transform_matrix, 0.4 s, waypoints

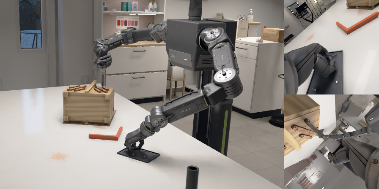R 478 -182 283, 79 59 -19, -62 75 -24, 0, tips 13 40 102, 17 46 104, 4 29 98, -11 39 103, -24 40 91. L 491 239 4, -11 -19 -97, -86 51 0, 0, tips 15 -34 89, 16 -45 91, 5 -37 56, -8 -35 50, -18 -34 45. Base. Camera 1152 1483 622, -47 -84 -26, -88 48 4
right matrix: -0.001 -0.619 0.785 0.478 -0.308 0.747 0.589 -0.182 -0.951 -0.241 -0.191 0.283; gripper: 0.000; thumb: 0.013 0.040 0.102; index: 0.017 0.046 0.104; middle: 0.004 0.029 0.098; ring: -0.011 0.039 0.103; little: -0.024 0.040 0.091
left matrix: -0.497 -0.860 -0.115 0.491 -0.838 0.510 -0.193 0.239 0.225 0.000 -0.974 0.004; gripper: 0.000; thumb: 0.015 -0.034 0.089; index: 0.016 -0.045 0.091; middle: 0.005 -0.037 0.056; ring: -0.008 -0.035 0.050; little: -0.018 -0.034 0.045
base: 0.000 0.000 0.000

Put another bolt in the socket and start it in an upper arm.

right matrix: -0.004 -0.620 0.785 0.478 -0.311 0.747 0.588 -0.182 -0.950 -0.242 -0.196 0.284; thumb: 0.017 0.057 0.094; index: 0.017 0.030 0.096; middle: 0.004 0.028 0.098; little: -0.023 0.038 0.090
left matrix: -0.497 -0.860 -0.114 0.491 -0.838 0.510 -0.195 0.239 0.225 -0.001 -0.974 0.014; thumb: 0.015 -0.039 0.087; index: 0.017 -0.040 0.089; middle: 0.005 -0.038 0.053; ring: -0.008 -0.036 0.047; little: -0.018 -0.035 0.044
